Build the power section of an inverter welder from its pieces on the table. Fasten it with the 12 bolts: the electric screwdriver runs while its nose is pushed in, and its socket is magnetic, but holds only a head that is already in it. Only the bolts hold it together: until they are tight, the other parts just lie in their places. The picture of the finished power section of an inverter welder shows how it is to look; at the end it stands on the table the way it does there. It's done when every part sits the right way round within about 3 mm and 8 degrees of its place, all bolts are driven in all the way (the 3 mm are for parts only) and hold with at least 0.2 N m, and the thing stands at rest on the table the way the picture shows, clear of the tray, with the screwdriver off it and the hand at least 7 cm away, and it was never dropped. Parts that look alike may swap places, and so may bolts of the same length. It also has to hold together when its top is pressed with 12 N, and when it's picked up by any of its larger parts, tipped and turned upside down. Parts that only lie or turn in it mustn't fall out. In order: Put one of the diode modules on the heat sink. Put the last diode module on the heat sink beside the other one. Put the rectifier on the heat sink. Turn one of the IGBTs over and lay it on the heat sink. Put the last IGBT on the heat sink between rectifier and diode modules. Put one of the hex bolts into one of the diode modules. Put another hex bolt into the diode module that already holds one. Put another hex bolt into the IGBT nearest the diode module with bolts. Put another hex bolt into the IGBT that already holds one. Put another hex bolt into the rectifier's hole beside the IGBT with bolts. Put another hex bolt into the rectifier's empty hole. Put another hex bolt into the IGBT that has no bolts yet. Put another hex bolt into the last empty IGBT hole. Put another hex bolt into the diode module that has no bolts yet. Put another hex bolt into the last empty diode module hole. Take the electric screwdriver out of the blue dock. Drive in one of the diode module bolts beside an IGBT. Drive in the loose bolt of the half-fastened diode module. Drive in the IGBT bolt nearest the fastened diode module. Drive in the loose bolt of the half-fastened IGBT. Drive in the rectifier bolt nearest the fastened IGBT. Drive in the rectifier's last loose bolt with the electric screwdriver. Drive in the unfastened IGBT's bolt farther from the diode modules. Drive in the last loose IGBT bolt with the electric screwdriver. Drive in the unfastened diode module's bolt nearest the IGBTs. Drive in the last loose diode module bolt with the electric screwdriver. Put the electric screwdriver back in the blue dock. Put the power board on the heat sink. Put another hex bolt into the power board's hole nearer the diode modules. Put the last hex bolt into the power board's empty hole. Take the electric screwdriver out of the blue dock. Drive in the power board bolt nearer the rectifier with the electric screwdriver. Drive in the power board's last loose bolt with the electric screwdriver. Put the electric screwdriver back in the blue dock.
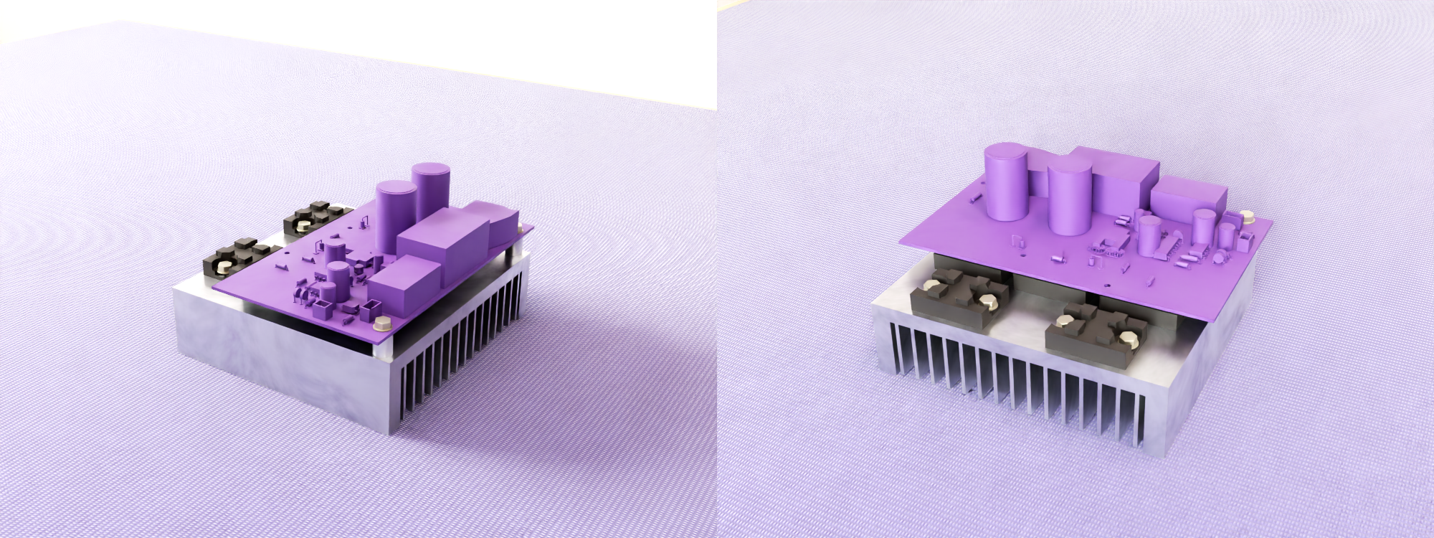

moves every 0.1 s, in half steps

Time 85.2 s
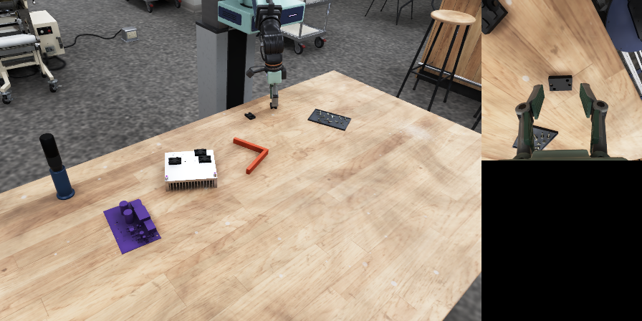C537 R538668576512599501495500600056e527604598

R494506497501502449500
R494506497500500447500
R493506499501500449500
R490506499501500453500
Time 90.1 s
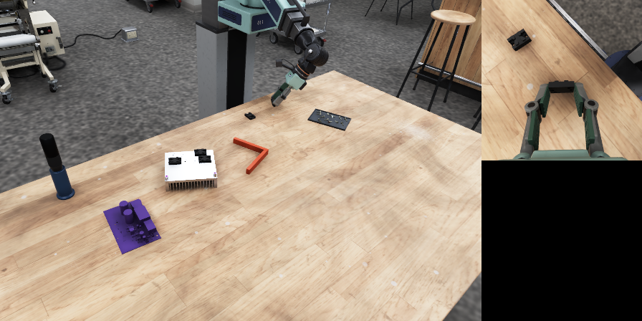C537 R541667575440580496495501600038e565613598

R506510499498502554500
R506510499498500545500
R507508501497500536500
R504506502498500522500
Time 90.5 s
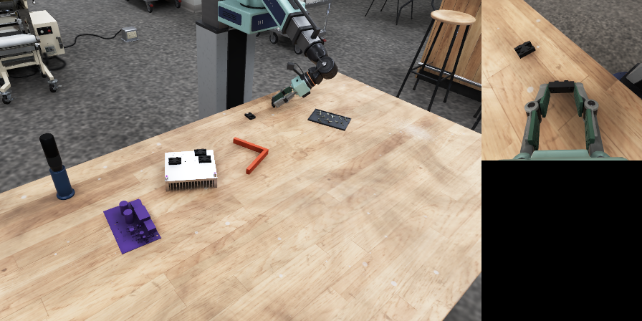C537 R542669575421561496495501600038e575624597

R503502501500500512500
hold
R500500500
hold
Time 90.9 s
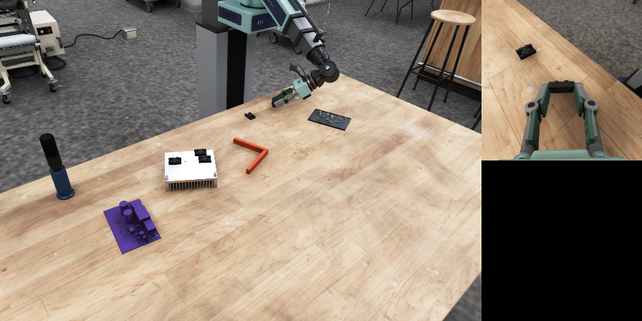C537 R542669575418557496495501600038e577626597

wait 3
R500502500
R500504500
R500506500
R499508498
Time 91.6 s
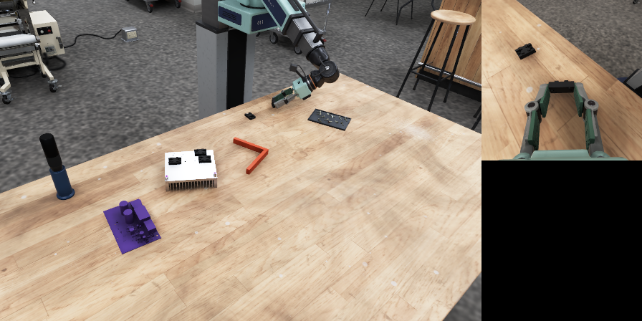C537 R542670575418557496495501600038e577626597

R498510497
R500510496
R501510497
R500508500
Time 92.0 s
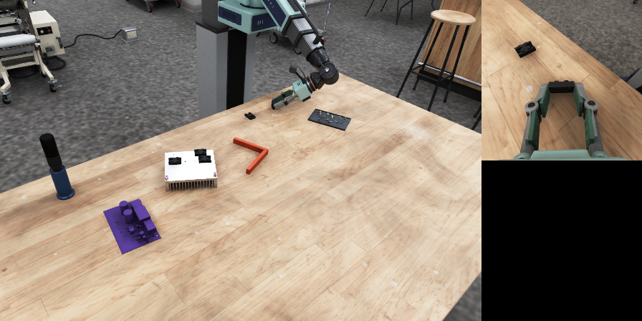C537 R542671575418557496495501600038e577628596

R500508500
R499506498
R500500500
hold
hold
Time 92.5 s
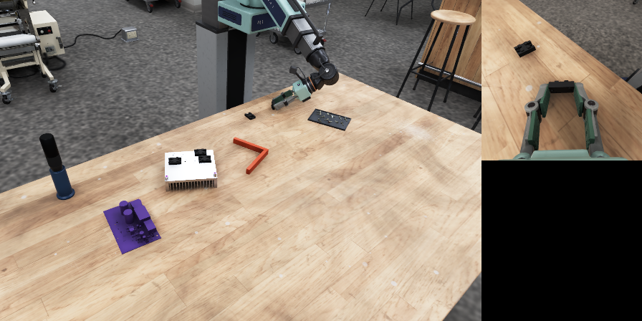C537 R542671575418557496495500600038e577628596

hold
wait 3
R500500500500500500518
hold
hold
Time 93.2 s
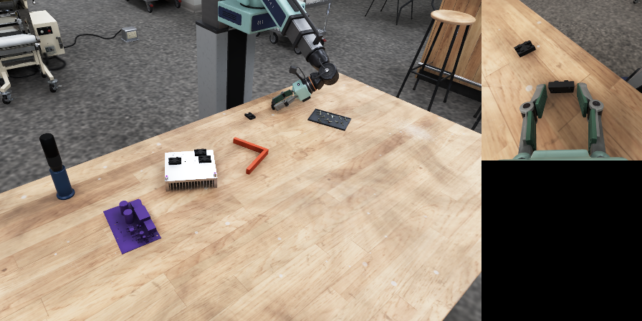C537 R542671575418557496495501600058e577628596

hold
hold
hold
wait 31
R500498500502500495500
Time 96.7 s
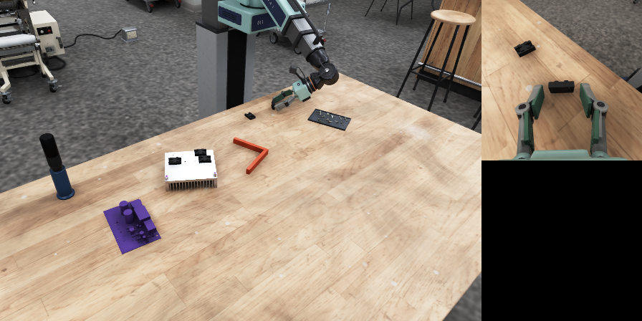C537 R542671575418557496495501600056e577628596

R498496501501500486500
R496492500500500472500
R493490499501500461500
R493488499500500452500
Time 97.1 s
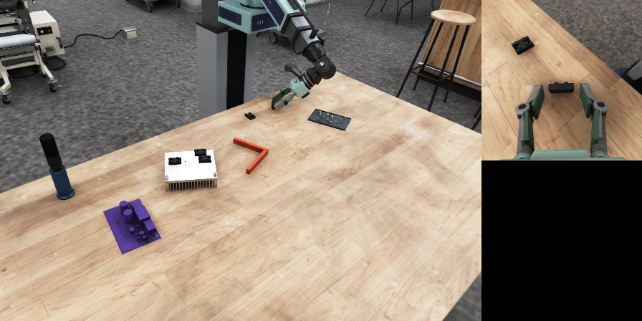C537 R541670575428569496495500600056e573623597

R493490499503500448500
R493490499502500446500
R491490500502500446500
R491490500501500444500
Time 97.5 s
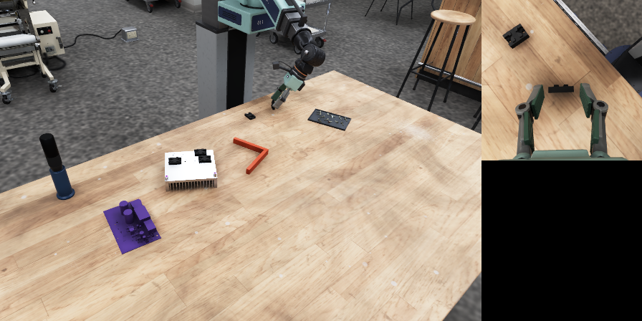C537 R540669575447585498495500600056e561612597

R491492500501500444500
R493494499501500444500
R492494498501500444500
R492496498501500444500
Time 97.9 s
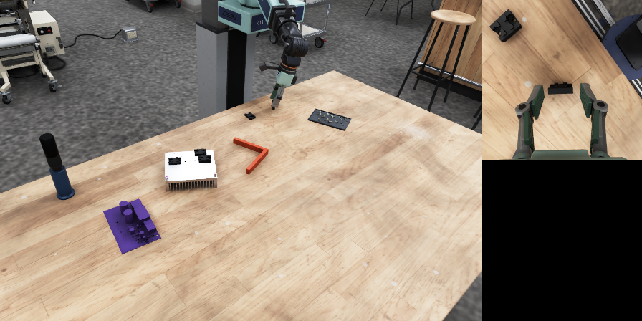C537 R539668575475597499495500600056e546605598

R490498499501500444500
R490498499501500444500
R490498499501500444500
R490498499501500444500
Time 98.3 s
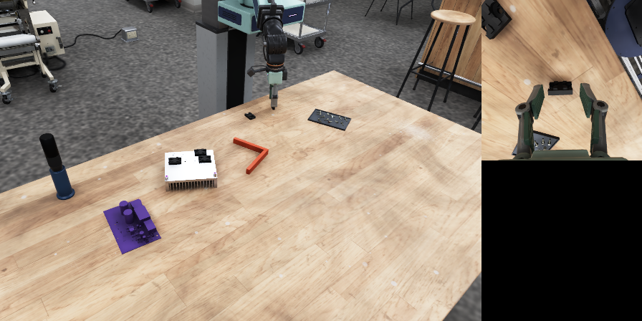C537 R537668575509600500495500600056e531604599

R490498499501500444500
R490500499501500444500
R490502499502498446500
R492504498503498445500
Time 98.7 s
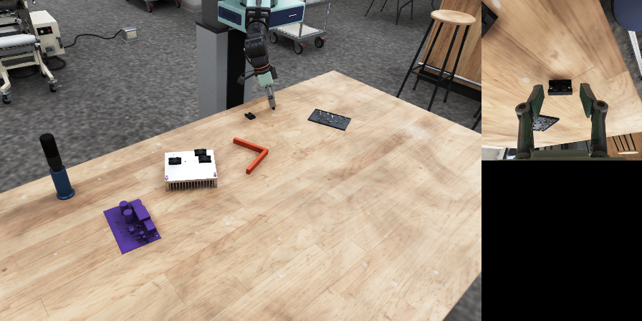C537 R536668575538592502495500600056e517606598

R494504497502500446500
R492506498503500448500
R492508498501500453500
R493510499501500465500
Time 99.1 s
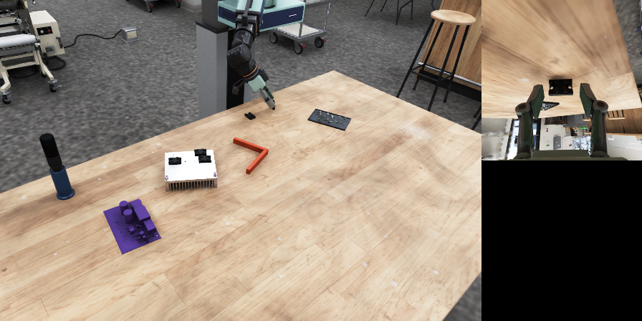C537 R535669575562579503495500600056e504614596

R496514500501500477500
hold
R500508500502500495470
hold
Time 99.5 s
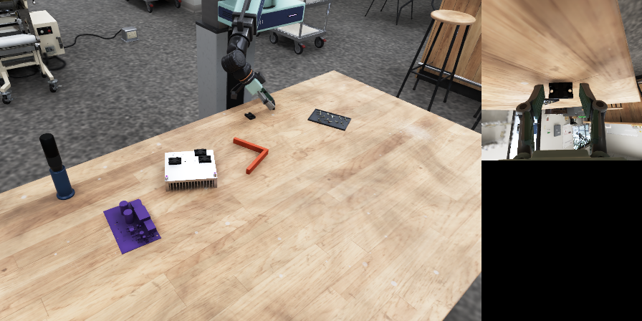C537 R535671575568574503495500600043e500619595

hold
hold
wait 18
R500498500
R501490502
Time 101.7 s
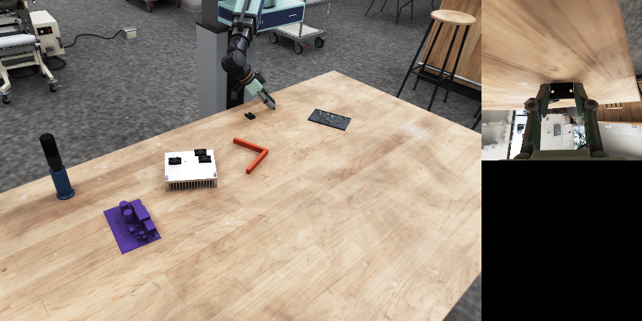C537 R535671575568573504495500600037e500619595

R501478502
R501452502
R503430501
R501410497500502500500
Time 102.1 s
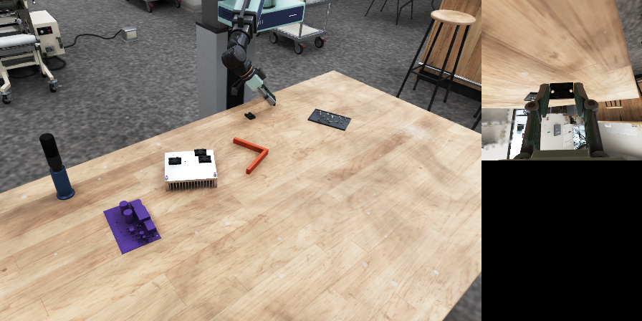C537 R535667575568574504495500600037e501614595

R497400490498506501500
R493404476498516505500
R492418461500528509500
R492446440501546513500
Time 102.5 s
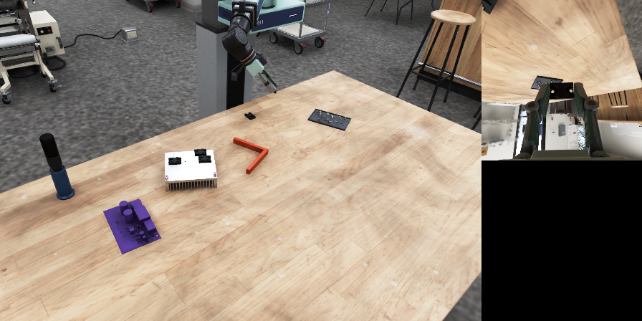C537 R534652573566575500500500600037e501600596

R488470422504560519500
R485488408506570522500
R483498401507574524500
R485502400508578523500
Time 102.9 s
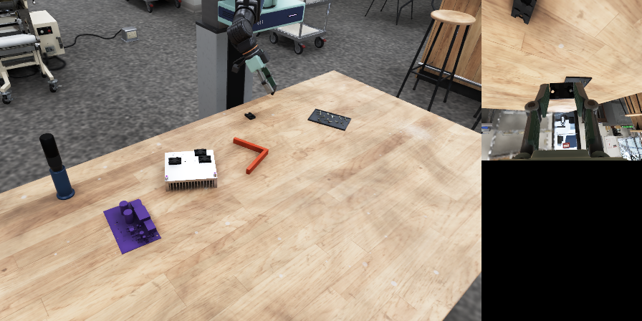C537 R532647559553583481535499594037e505594594

R488502401511578524500
R486500402515580522500
R485496400516578521500
R485496400517580518500
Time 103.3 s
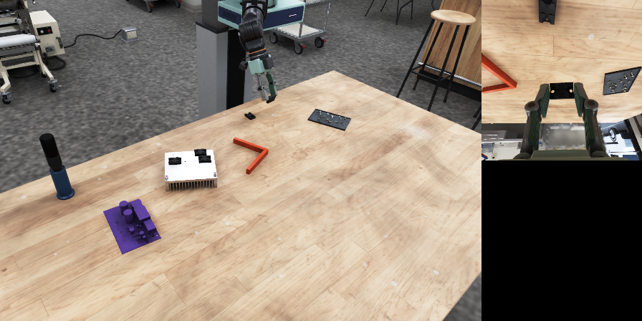C537 R530647546534589470567500574037e513592586

R486498402521578516500
R486500402521580513500
R483502404525580511500
R481502410526580509500
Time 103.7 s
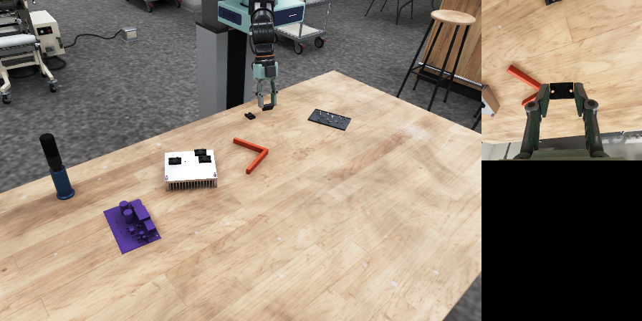C537 R527647528510595471594500534037e521590569

R480500415526578506500
R479500422525578504500
R478498428525578500500
R474498430526580497500
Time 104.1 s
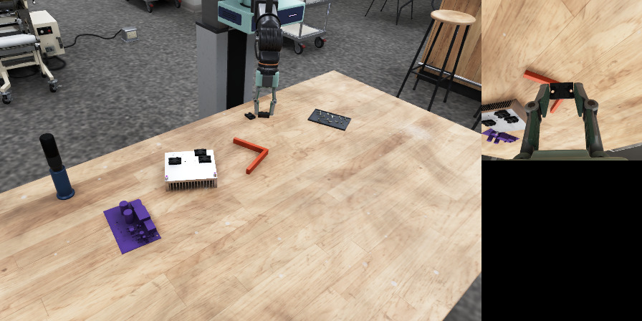C537 R524647517499598481600500498037e524588550

R470496430527578494500
R466498432525578491500
R462500437525578488500
R459500443523578487500
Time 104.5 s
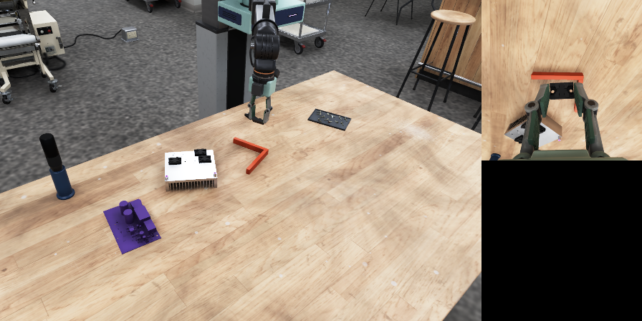C537 R520647506498600496590500456037e520588531

R456500447521578484500
R454498450520578482500
R451498454518578479500
R448498456515578478500
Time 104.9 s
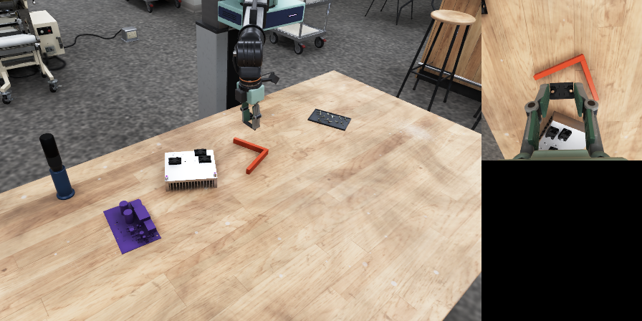C537 R512647497509599507559500419037e508588517

R446500457511578475500
R442500459509578474500
R438500464506578474500
R434500468503578473500
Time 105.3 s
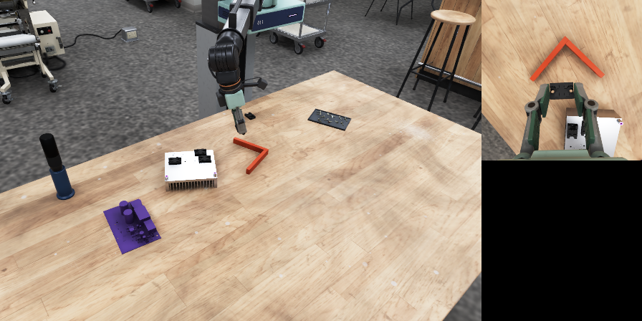C537 R504647490525597505520500402037e492590511

R430500473500578472500
R427500477499578473500
R422498480496578472500
R422496480492578474500
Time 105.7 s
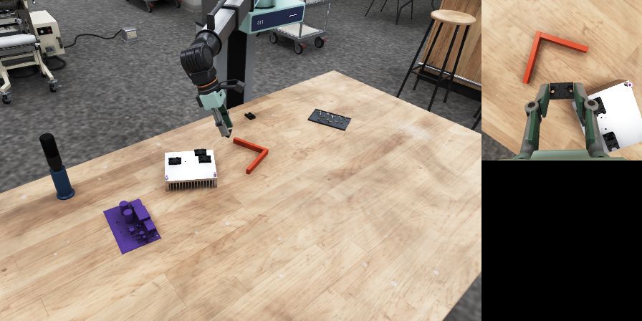C537 R492647486539592491478500403037e476592515

R420496481488578475500
R420496481487578477500
R420498481485578478500
R419498479482578480500
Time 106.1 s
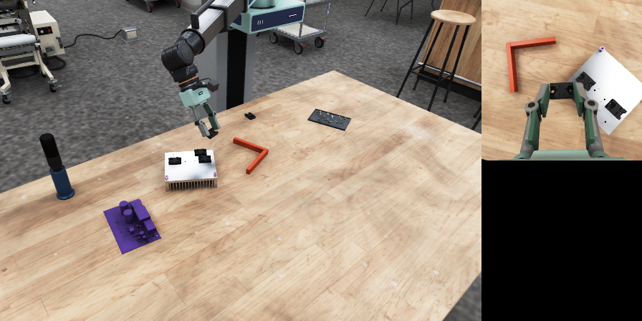C537 R482646483542586471444500417037e463595524

R417500480480578481500
R416500481478578485500
R416500481476578486500
R424510483478570489500
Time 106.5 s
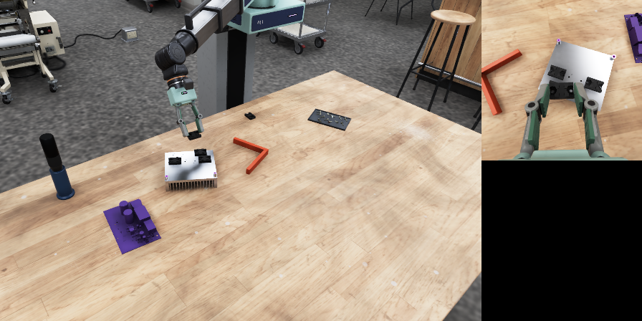C537 R467646479531576443412500453037e458599535

R435524486480560493500
R452546488485544497500
R467562491490530499500
R484564495
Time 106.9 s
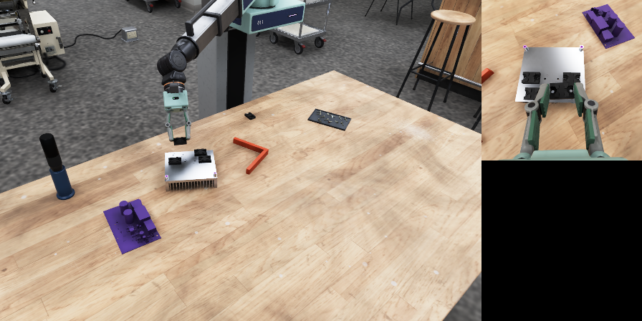C537 R458652477516569430402500479037e458607540

R495554498497508499500
R500536500
hold
hold
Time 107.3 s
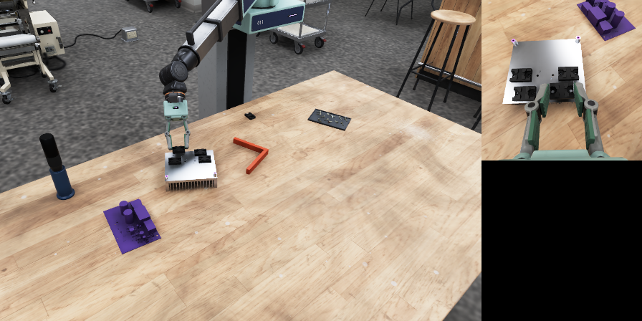C537 R458658477513568428402500482037e459614540

R500502500501500502500
hold
hold
hold
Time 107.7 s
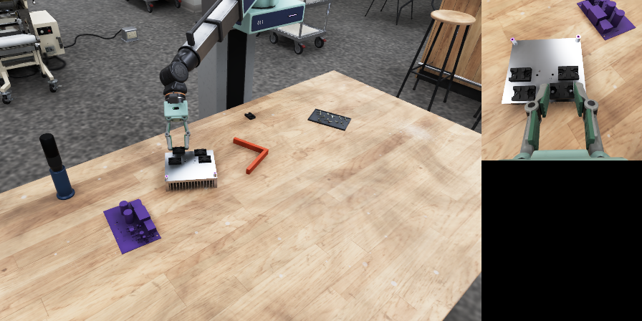C537 R458659477513569428402500482037e459614540

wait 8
R498502501
R497504499498500501500
R496506500497500502500
R497512499
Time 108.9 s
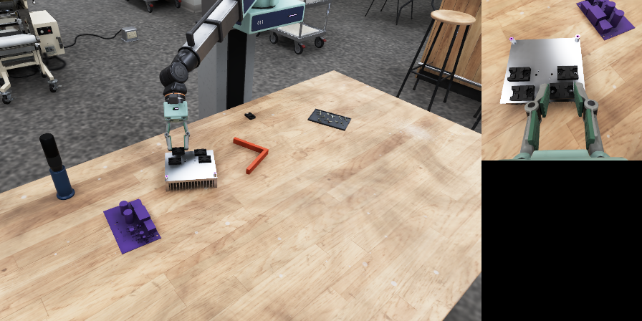C537 R457659477513568428402499482037e459614540

R498514501
R500512500
R500508500
R500504500
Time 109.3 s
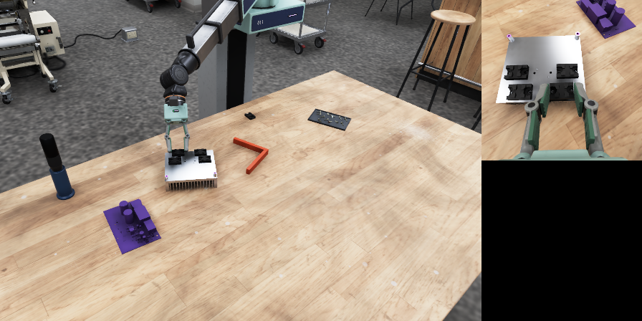C537 R457661477512568427402499482037e459616541

R500504500
R500506500
R500508500
R500508500
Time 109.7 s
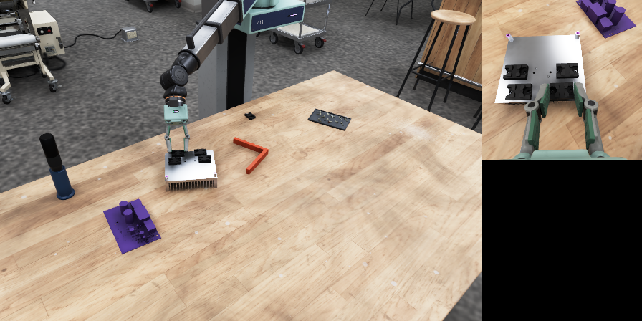C537 R457662477512567427402499482037e459617540

R500508500
R501510502
hold
hold
R500500500500500500500
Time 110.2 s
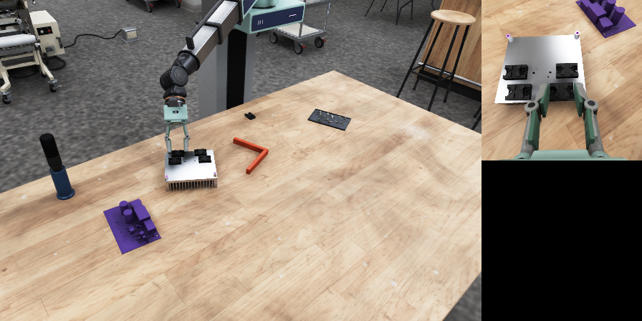C537 R457662477513567427402499483037e458618541

hold
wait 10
R500502500500500500515
R500500500500500500505
hold
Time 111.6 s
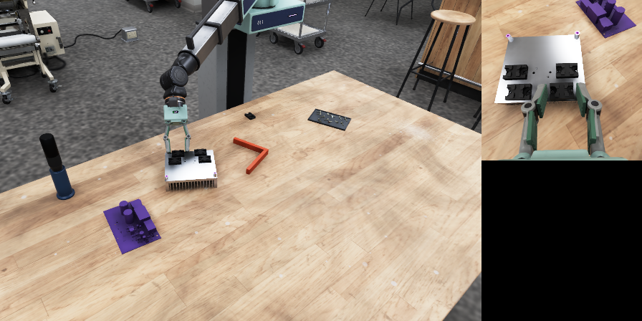C537 R457662477512567427402499483045e458618541

hold
hold
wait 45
R500496500
R502486499
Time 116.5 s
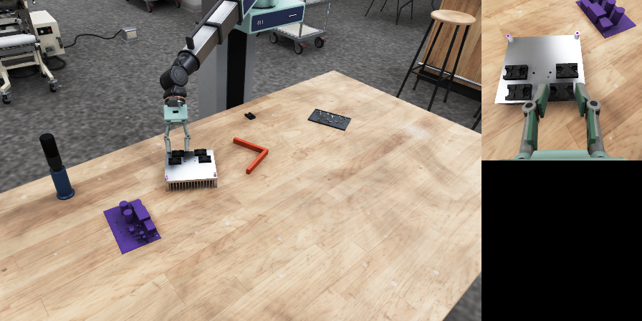C537 R457662477512567427402499483043e458617541

R509476508503498501500
R524472526510494501500
R541476553518490504500
R561488580526486506500
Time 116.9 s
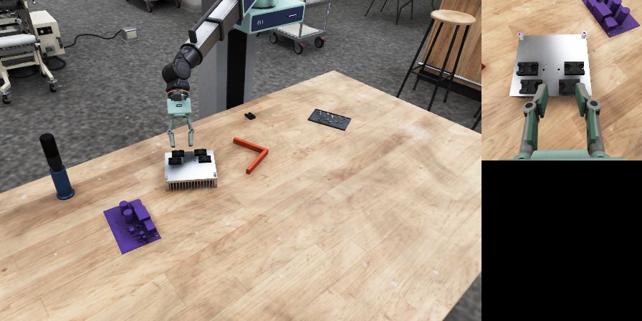C537 R461658482514571431402499479043e460613542

R578500601530484508500
R587506614533482509500
R590508619534482508500
R589510622535480510500
